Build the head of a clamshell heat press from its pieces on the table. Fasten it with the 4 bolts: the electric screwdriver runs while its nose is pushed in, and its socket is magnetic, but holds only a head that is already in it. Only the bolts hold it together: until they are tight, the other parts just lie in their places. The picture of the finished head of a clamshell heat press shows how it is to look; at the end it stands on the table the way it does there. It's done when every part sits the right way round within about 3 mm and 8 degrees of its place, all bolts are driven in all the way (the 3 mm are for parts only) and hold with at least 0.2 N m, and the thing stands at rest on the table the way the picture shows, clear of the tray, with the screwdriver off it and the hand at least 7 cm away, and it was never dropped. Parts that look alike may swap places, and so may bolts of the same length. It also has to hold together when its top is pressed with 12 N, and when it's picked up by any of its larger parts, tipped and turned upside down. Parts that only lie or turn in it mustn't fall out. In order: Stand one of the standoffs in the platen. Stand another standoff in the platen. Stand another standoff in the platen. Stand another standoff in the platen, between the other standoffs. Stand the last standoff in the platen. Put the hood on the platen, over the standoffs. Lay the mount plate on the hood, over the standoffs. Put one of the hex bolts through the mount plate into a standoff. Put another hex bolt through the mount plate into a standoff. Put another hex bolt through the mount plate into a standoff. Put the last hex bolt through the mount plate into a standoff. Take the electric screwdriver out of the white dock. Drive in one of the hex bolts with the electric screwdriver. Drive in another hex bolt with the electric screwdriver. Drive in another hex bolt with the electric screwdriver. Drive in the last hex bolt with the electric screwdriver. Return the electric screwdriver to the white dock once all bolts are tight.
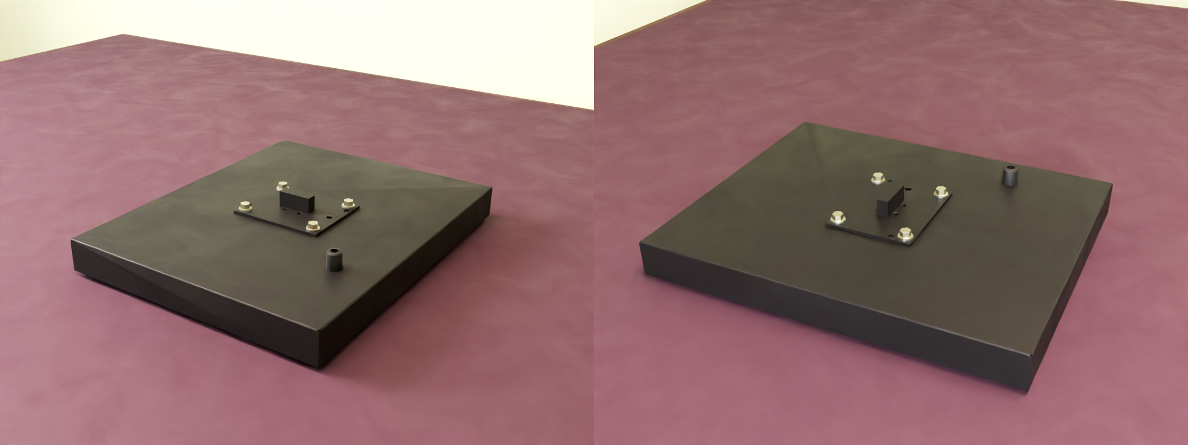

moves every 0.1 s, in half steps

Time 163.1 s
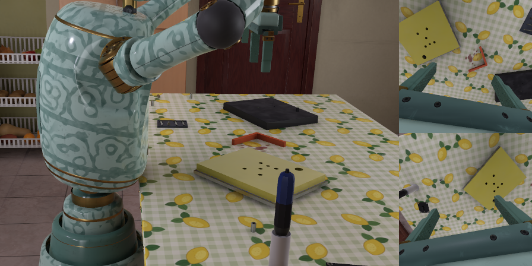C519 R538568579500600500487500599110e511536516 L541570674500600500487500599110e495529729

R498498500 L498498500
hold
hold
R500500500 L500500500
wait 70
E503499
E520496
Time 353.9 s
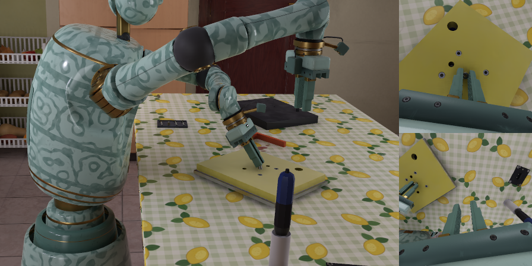C519 R564590563500600500543500410020e500552535 L550648620552583479462500407011e512602704

L500498500506500516500
L500498500507500522500
L501498498509500523500
L501500498509500523500
L503500499508500517500
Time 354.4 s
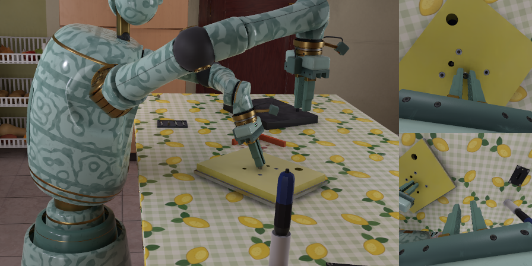C519 R564590563500600500543499410020e499552535 L550648620535593486462500407011e512598698

L501500498503500509500
L500500500
L500502500500500500500
L500504500
L500504500
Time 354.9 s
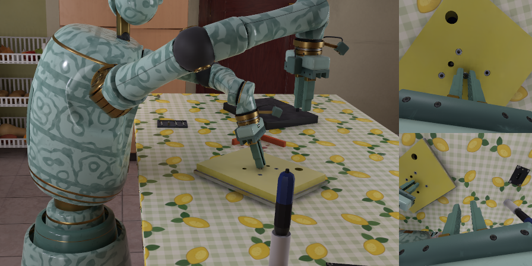C519 R564590563500600500543499410020e499552535 L550649620532594487462500407011e512598696

L500504500
hold
hold
hold
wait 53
L500498500500500500515
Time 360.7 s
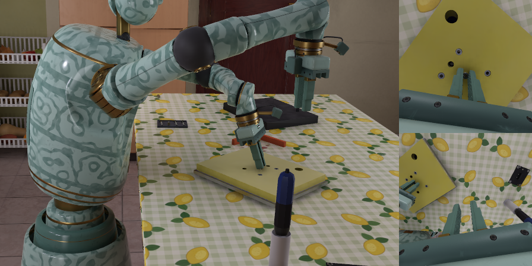C519 R564590563500600500543499410020e500552535 L551649620532594487462500407012e512599696

L500498500500500500509
hold
hold
L497496501
L497490501502500504500
L496482502505500508500
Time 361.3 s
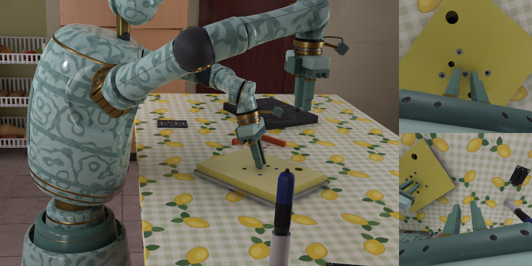C519 R564590563500600500543499410020e500552535 L550648620530595488462500407020e512598696

L493468507506498513500
L486460525507494519500
L476460556507486519500
L465470582505478518500
L459484595503472514500
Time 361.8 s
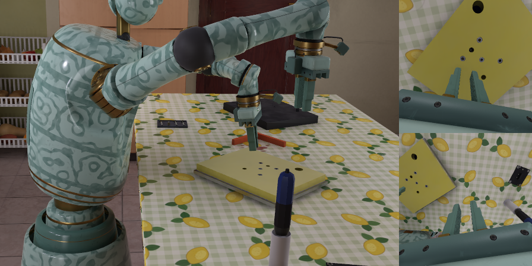C519 R564590563500600500543500410020e500552535 L544639633516599495474500403020e513590703

L460496598503470509500
L460502601503470507500
L459504602503470507500
L459504602501472506500
L459504600500472507500
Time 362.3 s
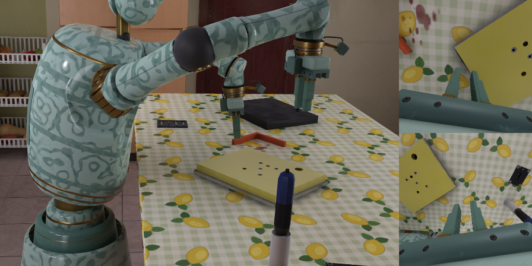C519 R564590563500600500543500410020e500552535 L534639660512599500501499400020e508585728

L459504600500470507500
L456502600500470507500
L456502600500470507500
L458502601501472506500
L456502600501472506500
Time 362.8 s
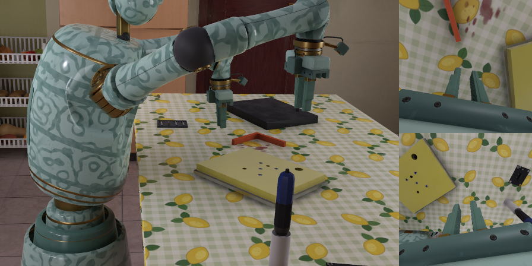C519 R564590563500600500543500410020e500552535 L523640688507600501528499404020e494583753

L456502600500470507500
L456502600500470507500
L457502599499470504500
L458504597499470504500
L457506599499470504505
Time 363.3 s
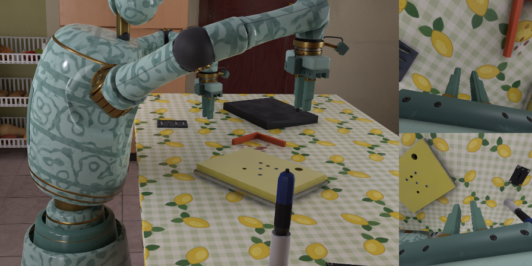C519 R564590563500600500543500410020e500552535 L512641714503600501554499416020e471584772

L457506599502470501500
L458504601503470499500
L459502602504472498500
L459502602505472496504
L459502600508470495500
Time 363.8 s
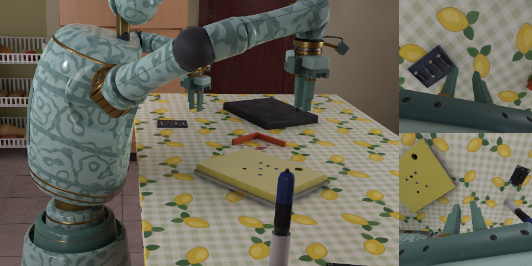C519 R564590563500600500543500410020e500552535 L501642742505600504574499433029e442588781

L459502602508470495504
L458502604510470495500
L458502604510470495504e416516490
L461502604510472495500
L462502606512472496504
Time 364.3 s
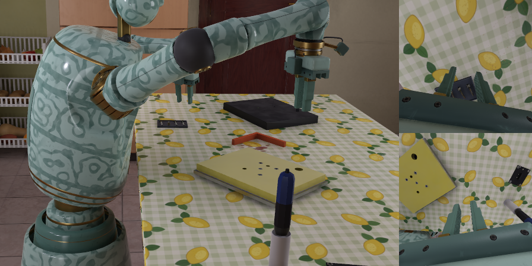C519 R564590563500600500543500410020e500552535 L491642770507599514590500456041e418591779

L460500605512470496500e445512485
L458500604512470496504
L460502601512472496500
L460502601513470499504e472510489
Re500496500 L459500602513470499500
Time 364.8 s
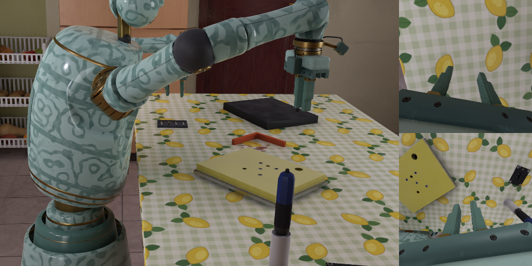C519 R564590563500600500543500410020e500553535 L480643798504597525598500482049e406594776

L458500604513470499504e484508495
L456500603513472499500
L458506601514472500504
L460506601516472501500e502506501
L459506595521472501500
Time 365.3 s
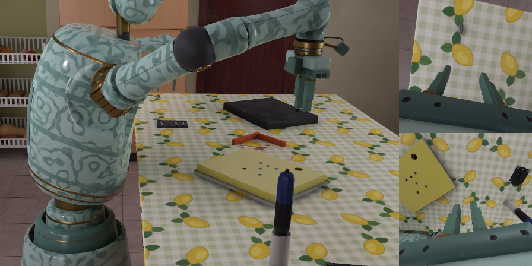C519 R565590563500600500543499410020e499552535 L469644825496593537600500509057e404595775

L465510580522478503500
L474518562524484504503
L483522544528490504500
L489524528530494505500e498506499
L495522516526496505500
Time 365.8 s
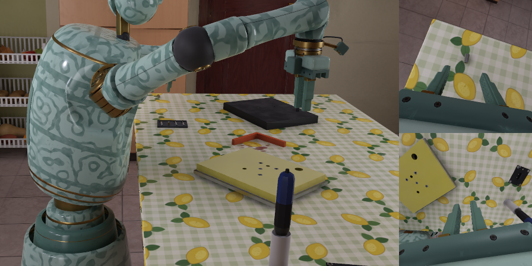C519 R564590563500600500543500410020e499552535 L463650839487582556598501521060e405595775

L500518507519498503500
L499510502513500502500
L497506501507502500500
hold
hold
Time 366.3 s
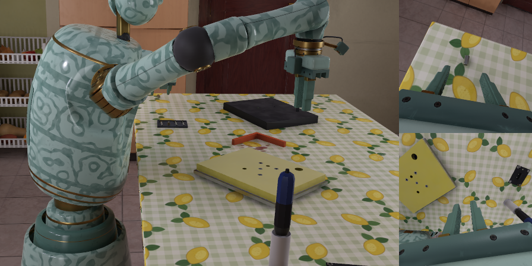C519 R564589563500600500543499410020e499552535 L463652839486577563598500521060e405595775

hold
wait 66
L500498500502500501492
L498500503
L497504512503500502480
L494508524508500503500
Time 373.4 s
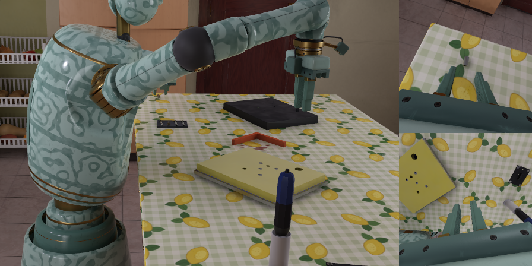C519 R564590563500600500543499410020e499552535 L463652840486576564598501521033e406595776

L490512534511502502493
L491514532509502501500
L493514522506502502500
L496514509504502501500
L498514503503500499500
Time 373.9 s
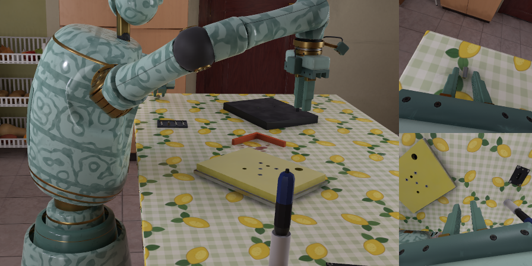C519 R564590563500600500543499410020e499552535 L461656847486571569598501520026e408594776

L499510502
hold
hold
L500500500500500500474
Le498508499
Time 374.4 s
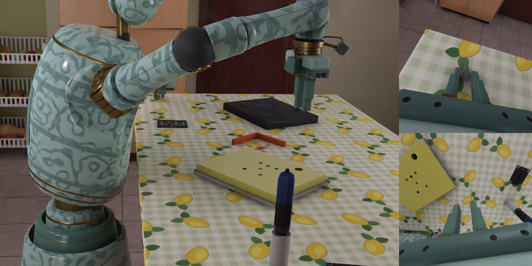C519 R564590563500600500543499410020e500552535 L461657847485570570598501520011e409594777

hold
hold
hold
hold
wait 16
L500492500
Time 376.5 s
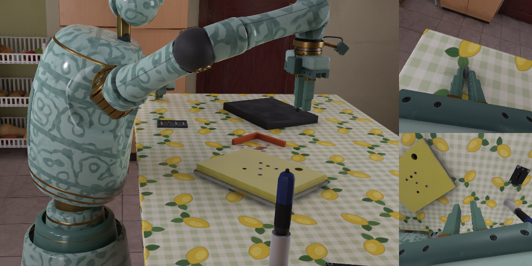C519 R564590563500600500543499410020e500552535 L461657847485570570598501520011e409595776

L500480500
L499458497
L501438491498500499500
L510432466494498498500
L521436439489496498500e494502498
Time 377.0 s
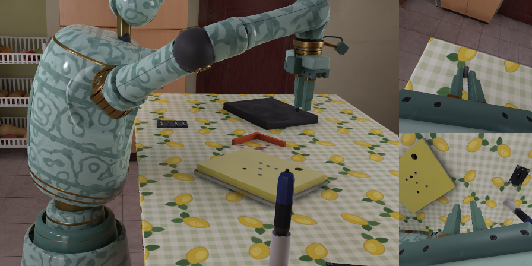C519 R564589563500600500543499410020e500552535 L462645844486572568598500520011e405594775

L529454416487494498500
L531476401485492497500
L533492395482492498500e516496505
L535498392481492497500
L535500392481492497500
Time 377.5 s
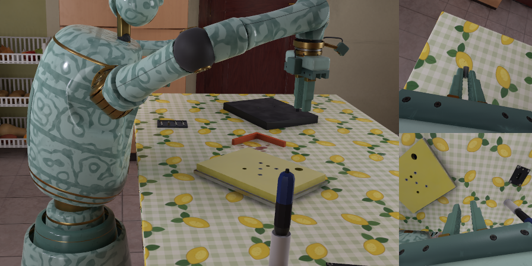C519 R564590563500600500543500410020e500552535 L471638818485581557597500526011e407593776

L532502392482492495500
L532504392482492495500
L535504392482492495500
L536504390482492495500
L536504390482492495500
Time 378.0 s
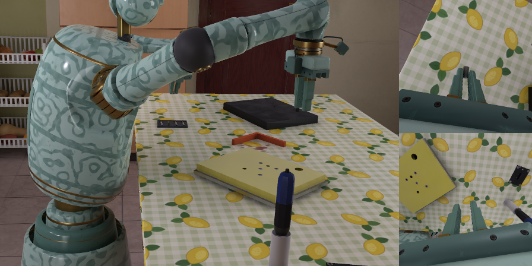C519 R564590563500600500543499410020e500552535 L479639792486589544595499532011e416589779

L536502390482492495500
L536502390482492495500
L535500389480492494500
L535500389481492492500e567496503
L535500389483492493500
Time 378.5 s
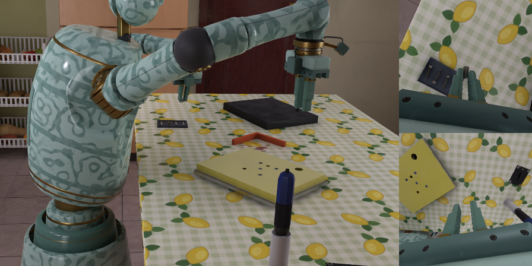C519 R564590563500600499543499410020e499552535 L490639759489596527592500539011e433589781

L535498389483492493500e579492497
L536500390481492492500
L536498390481494492500
L535500389483494493500
L536500390484492492500e586492475
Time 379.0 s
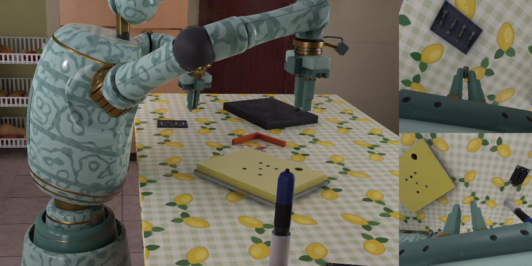C519 R564589563500600500543499410020e499552535 L500639730494599512589500545011e456588778

L536500390482492491500
L537498388482492491500
L535498389482492491500
L535498389482492491500
L535496389482492491500
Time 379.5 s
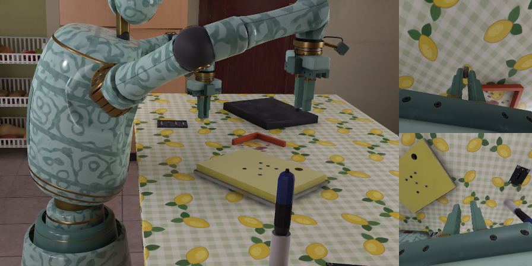C519 R564590563500600500543499410020e499551535 L510638700502600497586500551011e478587767

L536496390483494489500
L538498391483494489500
L538498391483492489500
L538496391483492489500
L538496391483492489500
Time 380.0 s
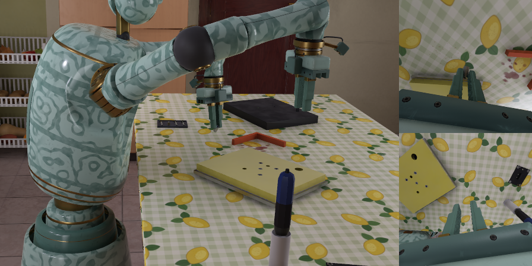C519 R564590563500600500543499410020e499551535 L520638671511598484582500557011e497589750

L537496393483492489500
L537498393483492489500
L535498392484492487500
L535498392484494487500
L534500393484494487500e528528420
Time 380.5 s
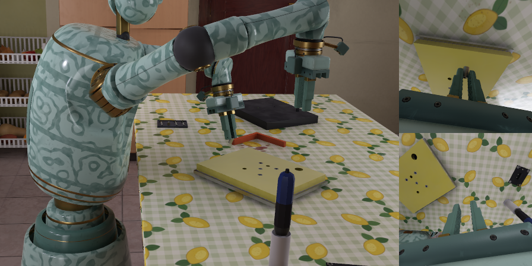C519 R564590563500600500543499410020e499551535 L530637642522593472579500562011e508592729

L533504402486492488500
L529508416488494490500
L523512432489496491500
L516522446493496493500
L511532462494498494500
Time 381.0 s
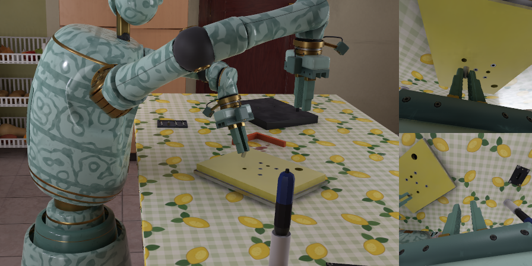C519 R564589563501600500543499410020e499552535 L538640621531589465575500566011e512598712

L506530480
L502522494
hold
L498504499
hold
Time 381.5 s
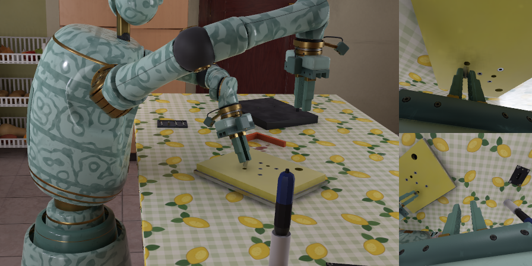C519 R564590563500600500543499410020e499552535 L539645619532587464575499566011e511602710

hold
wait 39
L498502503
L497506505
L497508505
L499508502
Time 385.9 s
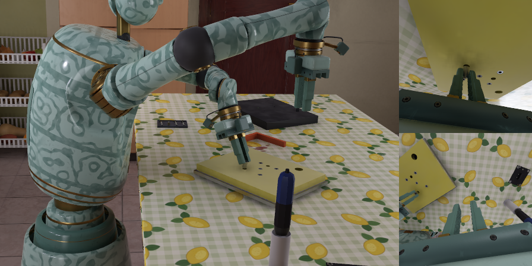C519 R564590563500600500543499410020e499552535 L538646620532587464575499566011e511603711

L500506500
L500504500
L500504500
L501504498500498500500
hold
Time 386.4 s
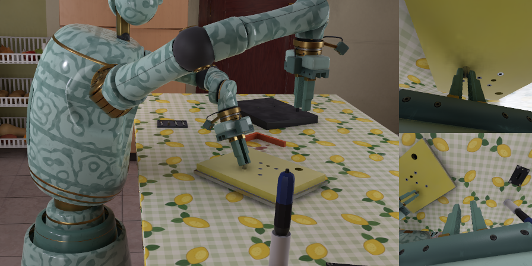C519 R564589563501600500543499410020e499552535 L539647619532587464575500566011e511604710

L502504497
L501502498497500498500
L500500500491500492500
L500500500486500488500
L500498500484500485500
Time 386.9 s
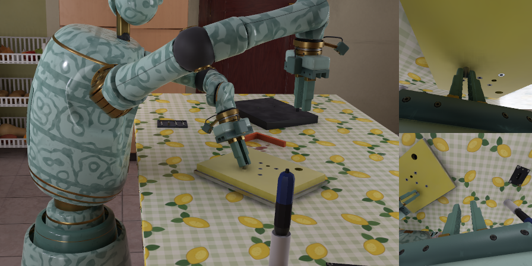C519 R564590563500600500543499410020e500552535 L539648619536584460575500566011e510607713

L499498502480500482500
L498500503480500482500
L498500503484500487500
L496500502491500492500
L496502502
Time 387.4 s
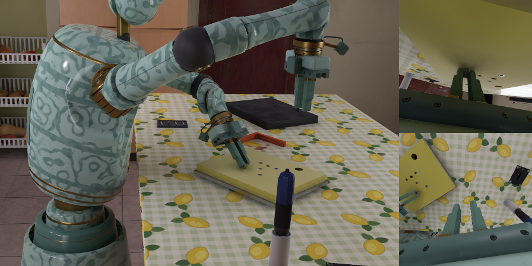C519 R564590563500600500543500410020e499552535 L539648619547571447575500566011e506616720

hold
L499502502
hold
hold
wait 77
L497500501500500500515
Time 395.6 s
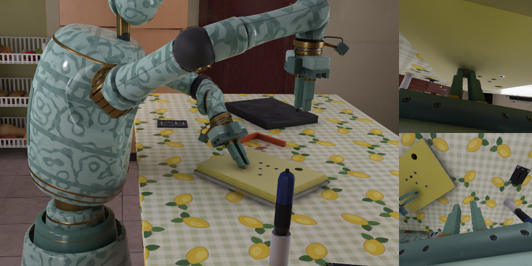C519 R564590563500600500543500410020e499552535 L538649619547571447575500566011e506616720

L497500501500500500509
hold
hold
L500494500
L499488502
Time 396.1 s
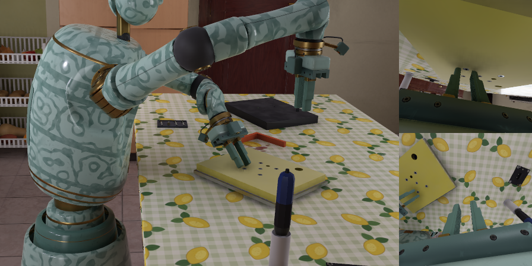C519 R564590563500600500543499410020e500552535 L538648620547571447575500566020e506616720

L497474501
L498458499
L500448500
L498450499
L498458499
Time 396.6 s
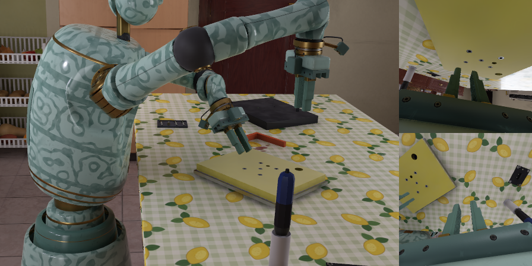C519 R564590563500600500543499410020e499552535 L538637620547571447575500566020e508609720

L500472500
L499484502
hold
L500496500
L500498500
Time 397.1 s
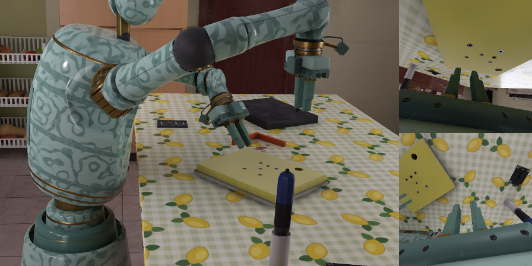C519 R564590563500600500543499410020e500552535 L538634620547571447575500566020e509606720

hold
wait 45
B500501500
B501507503
B503519509
B505533516
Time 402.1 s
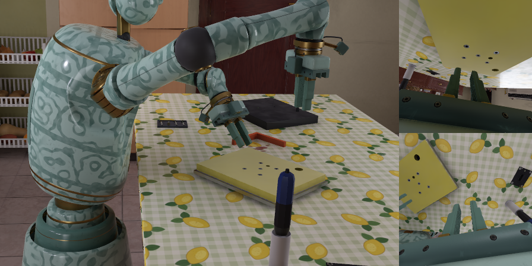C519 R565590568500600500544500410020e501552540 L539634624548571448574500567020e508606725

B506544521
B508553525
B509558528
B508559528
B508558528
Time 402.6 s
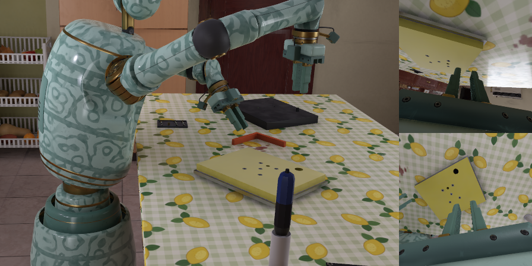C519 R571590613500600500553500415020e509552578 L539634666552571452567500574020e499606763

B507553525
B506544521
B505534516
B503520509
B502509504
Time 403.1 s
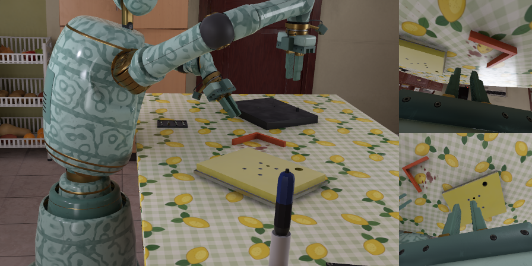C519 R572589646501600499559499419020e513552606 L536634697556570456562500578020e490607790

B504509505
B507519510
B510531515
B513539519
B516546523
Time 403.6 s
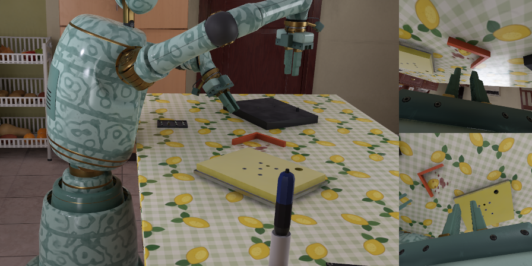C519 R574589666501600500562500422020e517552624 L536634716557571459558500581020e485606807

B517551525
B518554526
B517552525
B516548523
B514541521
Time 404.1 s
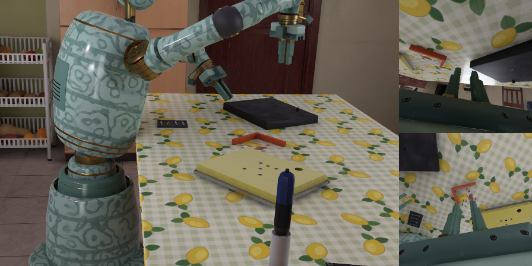C519 R575590712501600500569499428020e523552665 L533634758561571464550500586020e474606843

B511532516
B508523511
B504511505
hold
hold
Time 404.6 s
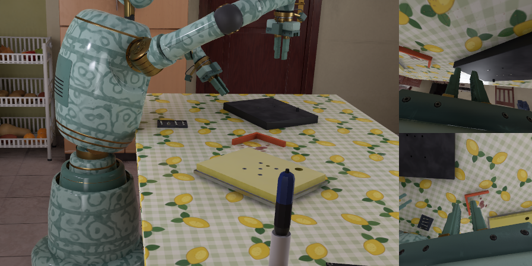C519 R575590728501600500572499430020e524552679 L531634773562571466547500588020e469606856

hold
hold
hold
hold
hold
